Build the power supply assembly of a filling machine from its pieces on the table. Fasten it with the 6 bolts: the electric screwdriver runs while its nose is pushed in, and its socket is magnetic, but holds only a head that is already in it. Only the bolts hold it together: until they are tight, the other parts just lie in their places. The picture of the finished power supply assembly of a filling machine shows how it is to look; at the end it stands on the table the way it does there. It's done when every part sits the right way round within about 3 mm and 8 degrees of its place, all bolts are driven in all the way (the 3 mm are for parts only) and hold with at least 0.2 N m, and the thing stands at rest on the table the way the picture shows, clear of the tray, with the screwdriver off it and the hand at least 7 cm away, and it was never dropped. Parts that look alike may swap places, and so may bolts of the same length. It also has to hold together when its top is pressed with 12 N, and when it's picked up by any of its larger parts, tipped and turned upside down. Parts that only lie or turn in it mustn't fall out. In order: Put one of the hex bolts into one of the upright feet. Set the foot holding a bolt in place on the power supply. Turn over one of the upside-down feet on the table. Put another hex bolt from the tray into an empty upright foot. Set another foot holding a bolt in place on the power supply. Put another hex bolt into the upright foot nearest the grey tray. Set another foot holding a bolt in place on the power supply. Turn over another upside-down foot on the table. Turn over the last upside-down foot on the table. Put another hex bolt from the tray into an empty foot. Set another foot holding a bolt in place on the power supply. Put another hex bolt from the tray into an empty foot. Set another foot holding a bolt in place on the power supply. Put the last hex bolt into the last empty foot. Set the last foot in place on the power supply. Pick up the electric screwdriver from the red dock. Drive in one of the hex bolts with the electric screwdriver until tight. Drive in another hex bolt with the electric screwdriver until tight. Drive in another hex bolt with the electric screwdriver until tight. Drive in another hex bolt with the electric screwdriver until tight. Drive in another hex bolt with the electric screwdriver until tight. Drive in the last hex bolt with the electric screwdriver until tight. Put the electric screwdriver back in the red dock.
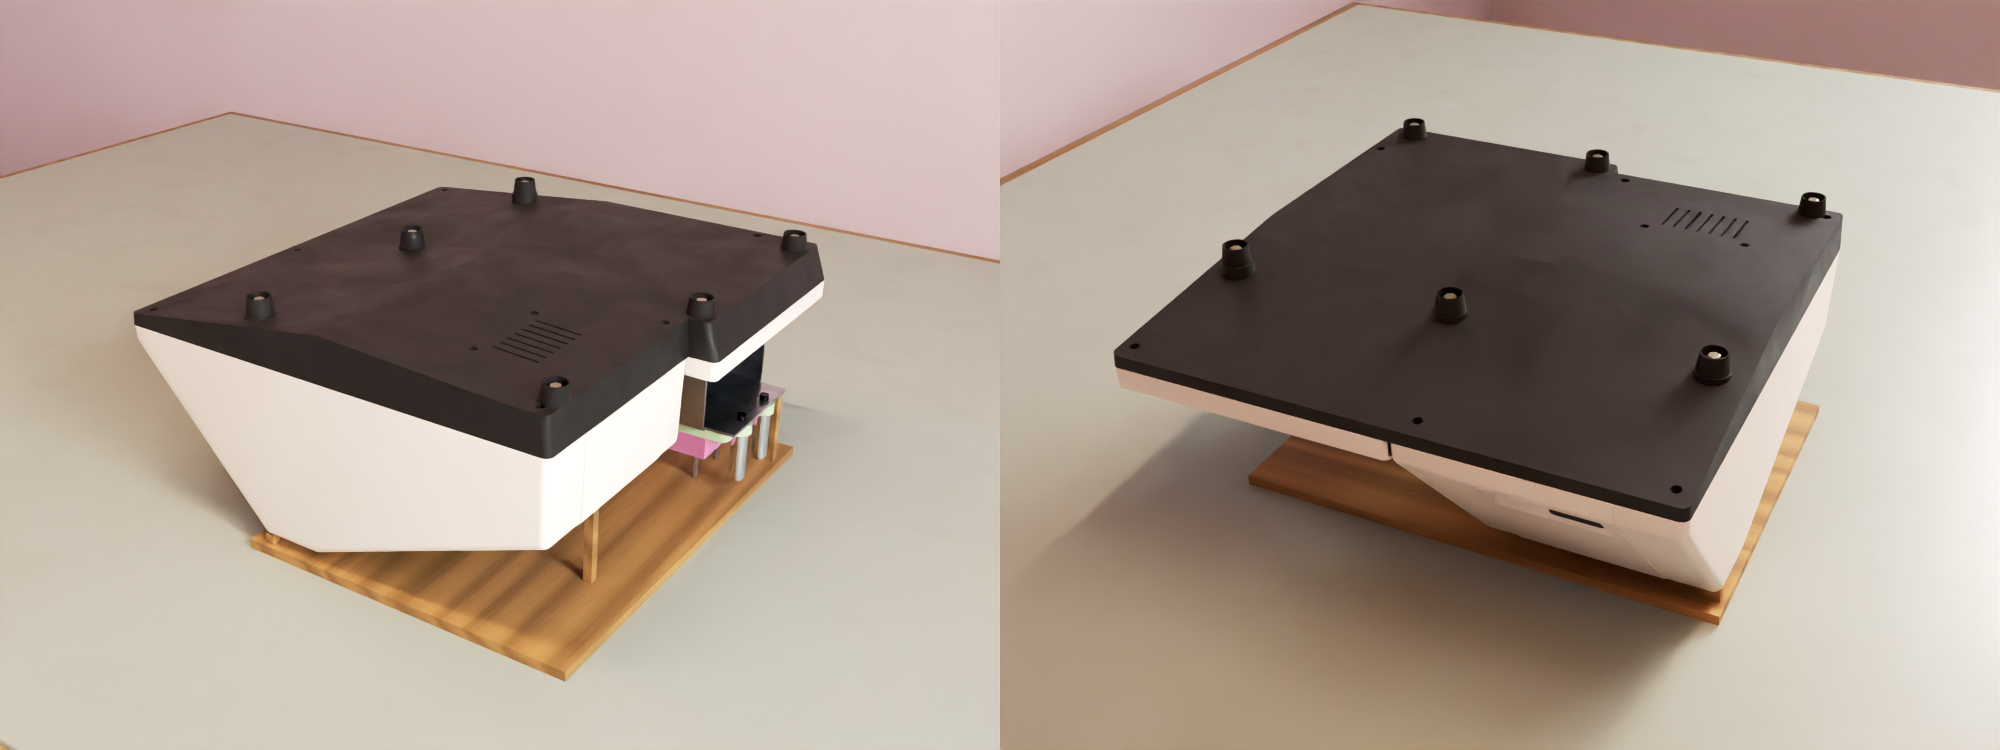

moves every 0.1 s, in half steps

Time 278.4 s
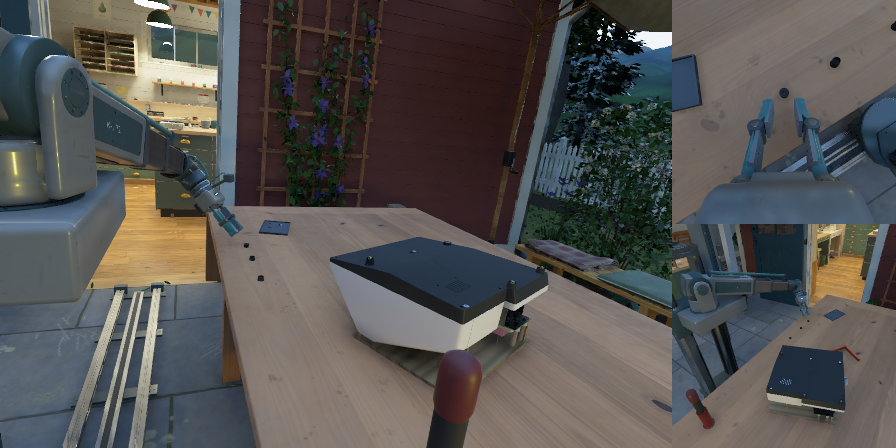C516 R435589529570571488484500401026e396541512

R533524496
R535526495
R534528494
R525524494
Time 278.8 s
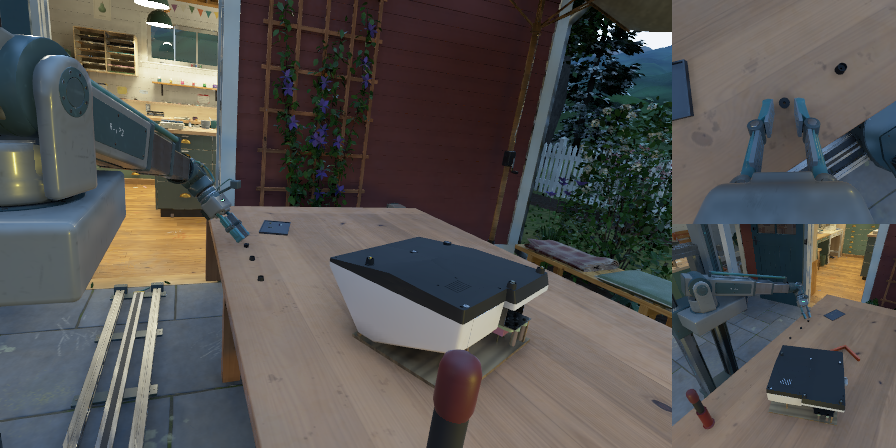C516 R440593528570571488484500401026e400545512

R518520497
R513514498
R507512500
hold
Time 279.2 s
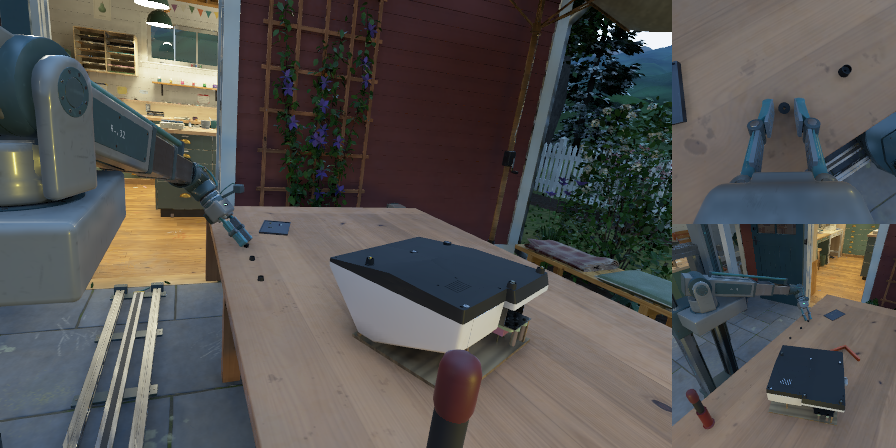C516 R442595528570571489484500401027e402547511

hold
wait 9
R500502500
R500504500
hold
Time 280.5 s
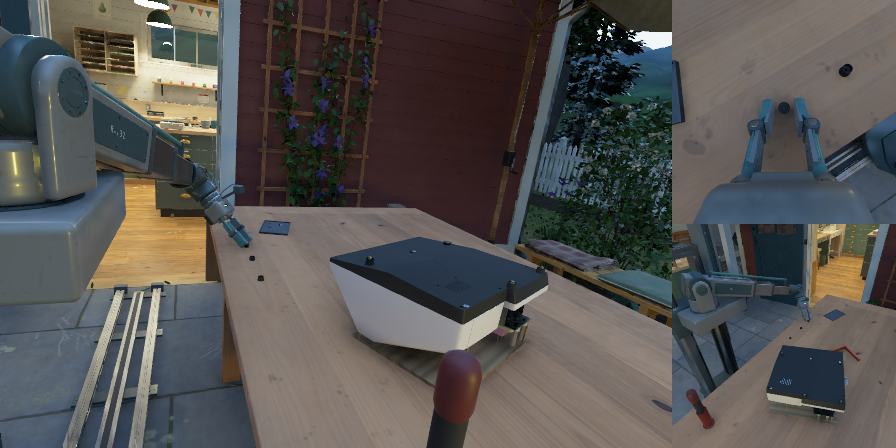C516 R442596528570571488484500401027e402548511

R500506500
hold
R500506500
hold
hold
